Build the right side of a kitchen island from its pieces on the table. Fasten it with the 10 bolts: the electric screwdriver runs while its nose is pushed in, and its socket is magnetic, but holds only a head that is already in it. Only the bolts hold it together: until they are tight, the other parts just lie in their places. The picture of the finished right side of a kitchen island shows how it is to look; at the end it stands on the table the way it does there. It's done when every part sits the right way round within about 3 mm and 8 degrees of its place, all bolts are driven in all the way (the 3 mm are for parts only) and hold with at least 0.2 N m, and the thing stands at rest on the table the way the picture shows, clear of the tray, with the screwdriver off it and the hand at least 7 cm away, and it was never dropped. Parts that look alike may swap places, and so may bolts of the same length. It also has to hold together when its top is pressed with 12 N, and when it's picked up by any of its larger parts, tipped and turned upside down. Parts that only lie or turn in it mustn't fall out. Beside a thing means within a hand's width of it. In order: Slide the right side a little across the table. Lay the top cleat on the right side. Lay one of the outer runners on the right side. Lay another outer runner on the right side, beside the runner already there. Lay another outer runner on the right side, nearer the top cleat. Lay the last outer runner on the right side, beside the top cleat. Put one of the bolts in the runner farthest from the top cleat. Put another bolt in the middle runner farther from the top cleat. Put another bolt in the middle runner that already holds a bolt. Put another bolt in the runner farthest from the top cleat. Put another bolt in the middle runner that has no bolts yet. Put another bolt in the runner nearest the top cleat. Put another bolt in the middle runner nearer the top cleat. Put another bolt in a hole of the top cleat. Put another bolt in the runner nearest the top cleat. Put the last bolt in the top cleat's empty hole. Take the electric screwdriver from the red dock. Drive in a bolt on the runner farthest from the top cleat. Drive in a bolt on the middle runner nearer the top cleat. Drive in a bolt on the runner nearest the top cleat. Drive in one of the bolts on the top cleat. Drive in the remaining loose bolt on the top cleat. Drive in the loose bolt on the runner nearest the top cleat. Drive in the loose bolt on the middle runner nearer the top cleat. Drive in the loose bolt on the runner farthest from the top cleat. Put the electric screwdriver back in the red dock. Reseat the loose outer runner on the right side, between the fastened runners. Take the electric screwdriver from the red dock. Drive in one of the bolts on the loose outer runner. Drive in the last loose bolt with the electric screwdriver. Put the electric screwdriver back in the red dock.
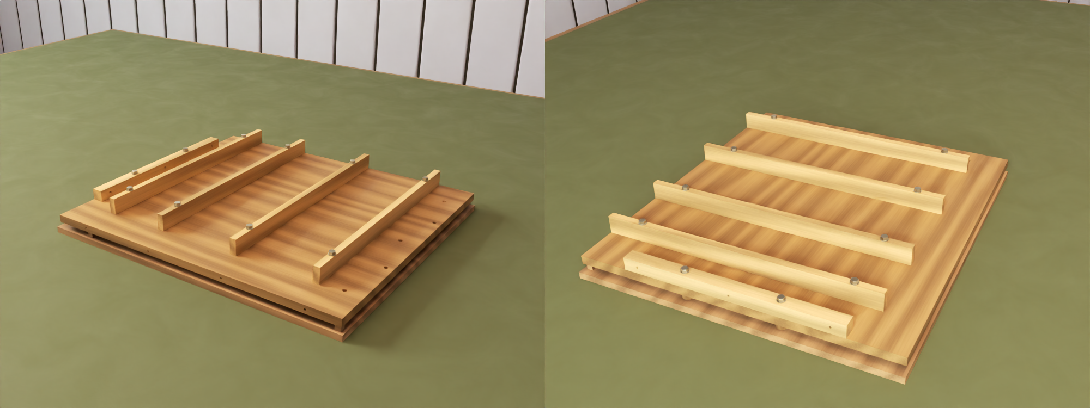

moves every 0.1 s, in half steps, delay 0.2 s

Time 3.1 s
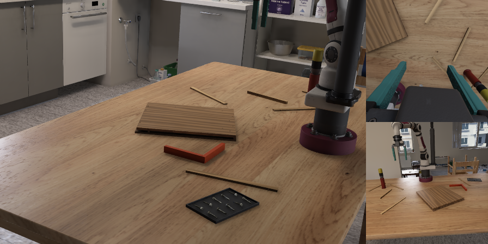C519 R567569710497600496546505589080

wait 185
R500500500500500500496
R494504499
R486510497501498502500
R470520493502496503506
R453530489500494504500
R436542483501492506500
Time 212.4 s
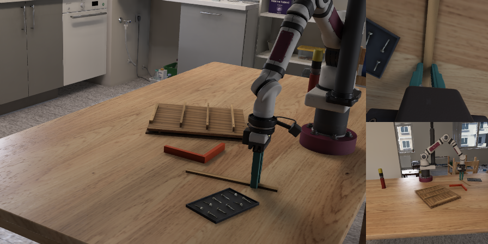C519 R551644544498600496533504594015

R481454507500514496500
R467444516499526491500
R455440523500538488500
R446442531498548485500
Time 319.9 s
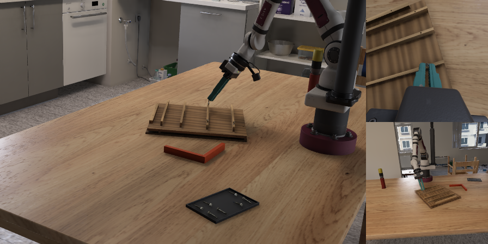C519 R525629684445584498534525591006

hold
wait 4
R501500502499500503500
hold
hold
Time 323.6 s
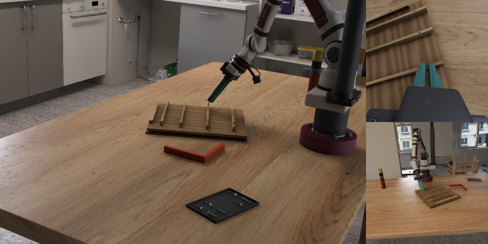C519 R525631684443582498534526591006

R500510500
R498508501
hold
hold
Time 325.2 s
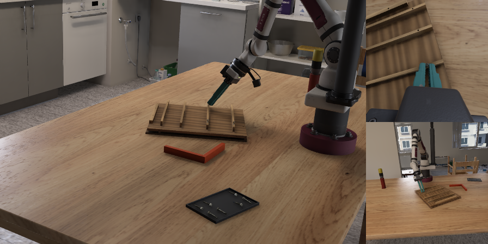C519 R525633684442582497533526590006

hold
hold
R502504499
R502506499
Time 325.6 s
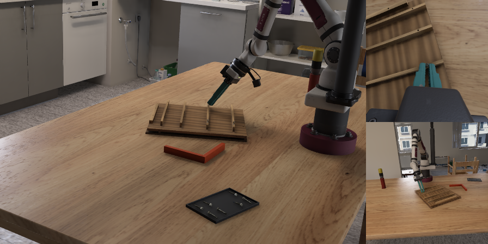C519 R525633684442582497533526590006

hold
hold
hold
hold
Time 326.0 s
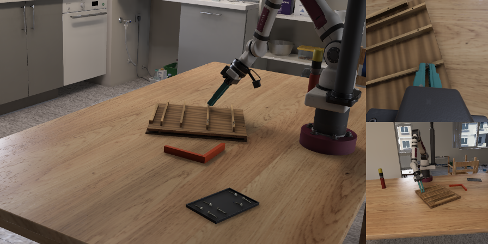C519 R525634684442581497533527590006

hold
hold
R502502499499500498514
R502500499499500498507
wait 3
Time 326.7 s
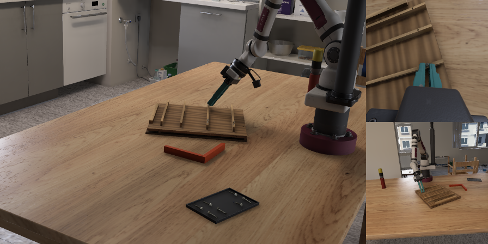C519 R525634684442582497533527590020

hold
hold
hold
hold
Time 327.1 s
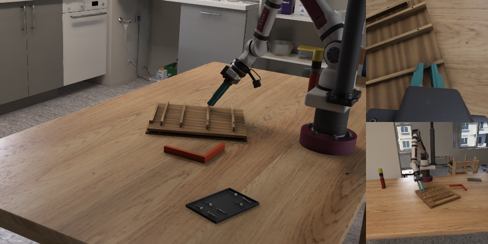C519 R525634684442582497533527590013

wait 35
R500498500
R502494499
R504488500
R506484499
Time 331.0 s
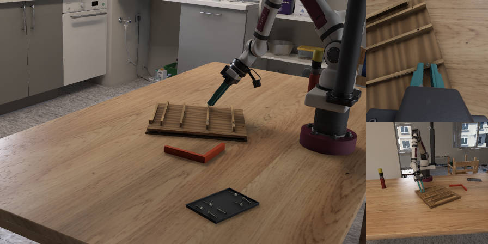C519 R525633684442582497533527590013

R501482494498500501500
R493480485495498503500
R478482469488498507500
R462484450483496511500
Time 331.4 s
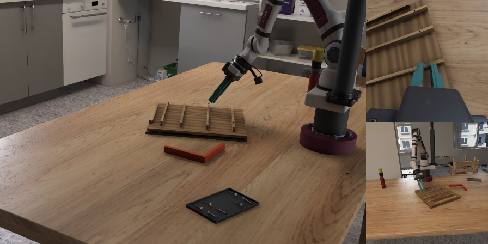C519 R525630682442581496533528590013

R447486429474494511500
R437488414469492510500
R437492402463490509500
R442494395462488507500
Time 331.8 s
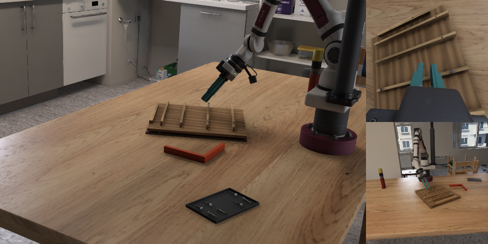C519 R515626668437575481528545585013

R450494392461488501500
R456496391460488496500
R464498388461486491500
R469498385462484488500
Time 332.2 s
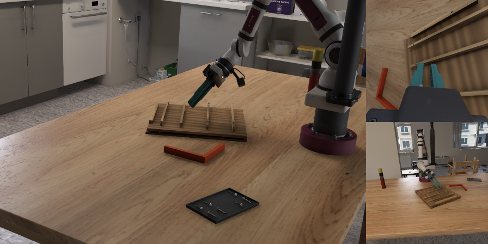C519 R505626645439567457522566572013

R475498384464484484500
R481500382467484481500
R488502383469482477500
R494502384471482473500
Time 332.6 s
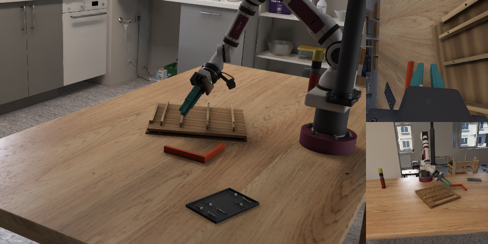C519 R500626620452560436523579557013

R500502382475484471500
R505504384478484469500
R514506386482482464500
R519506387486482462500
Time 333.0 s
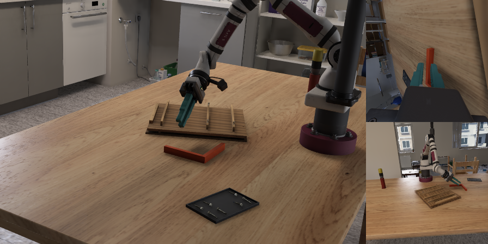C519 R501626595473556422534582546013

R526506390490482461500
R530506389493484462500
R534506392497484462500
R540508393502484461500
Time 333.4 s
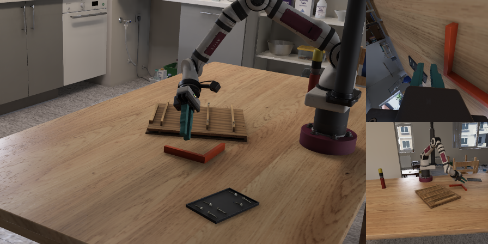C519 R507628572499554416550573547013

R544512397505484462500
R548512399508486460500
R553512404512486462500
R559512405516486464500
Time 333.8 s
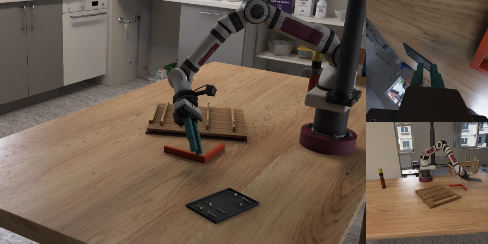C519 R518630551524554420563554556013

R562512407518486465500
R565514411521488466500
R566516417523490469500
R562518426524490474500
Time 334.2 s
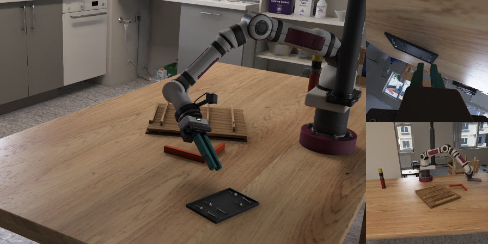C519 R531632533546556431567529568013

R553520441521492480500
R544520456515496486500
R528516473509498492500
R513512487504500495500
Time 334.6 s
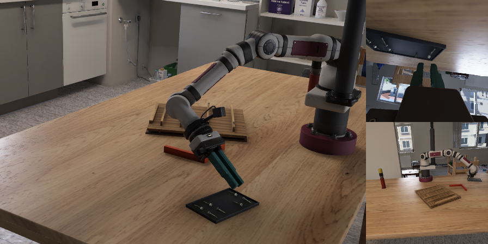C519 R543636521558558443565508575013

R504506495
hold
R500500500500500500500
R500500500
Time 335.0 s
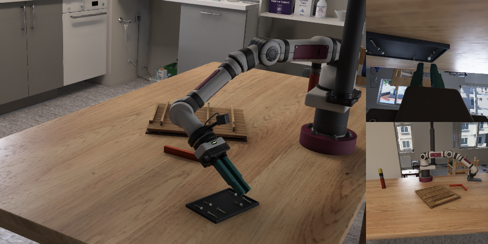C519 R545638519560558444565505575013

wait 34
R500506500
R501512502500498500500
R501512502
R500508500
R497506499
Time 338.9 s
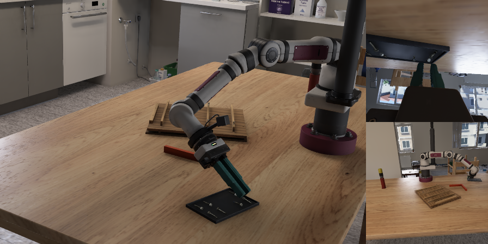C519 R546639520560558445565505576013

R496504498
R495502496
R497502495
R497504495
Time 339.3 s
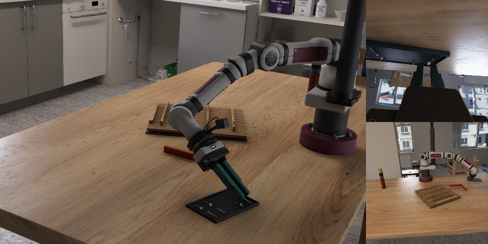C519 R545640519560558445565505576013

R499506498
hold
R500502500
hold
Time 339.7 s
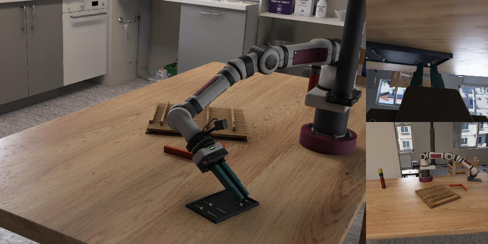C519 R545641519560558445565505576013

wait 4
R500502500
hold
R500504500
hold
hold
hold
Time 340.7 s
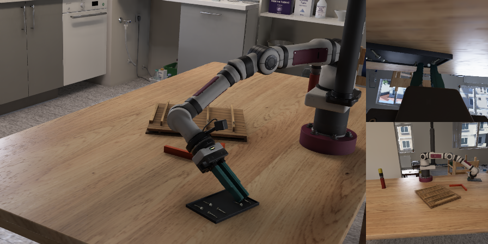C519 R545641519560558445565505576013

hold
R502504499500500500496
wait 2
R500504500
hold
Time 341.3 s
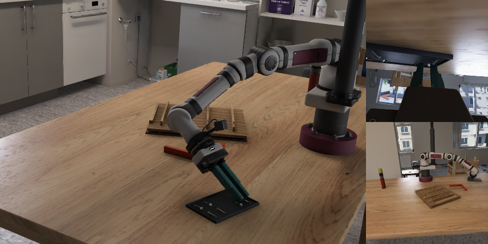C519 R545641519561557445565505576013

R500504500501500502497
hold
hold
hold
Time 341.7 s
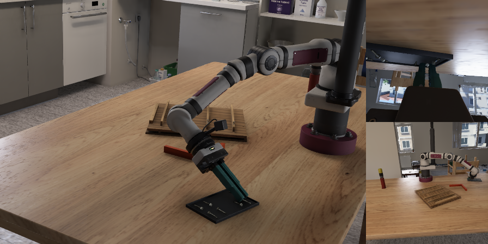C519 R545641519560557445565505576006

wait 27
R500502500501500502497
R500498500
R500492500
R498484501
R490480506495500503500
R477476512490502506500
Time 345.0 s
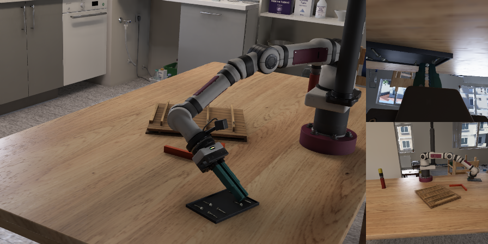C519 R545640519560558445565505576006

R460474523484504512500
R443474533479506520500
R429476544475508527500
R419478555472510531500
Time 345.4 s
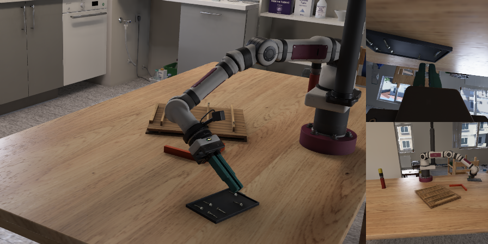C519 R538635522555557438566516573006

R418478565474510535500
R419478571477512538500
R423478576480512540500
R426478581485514540500
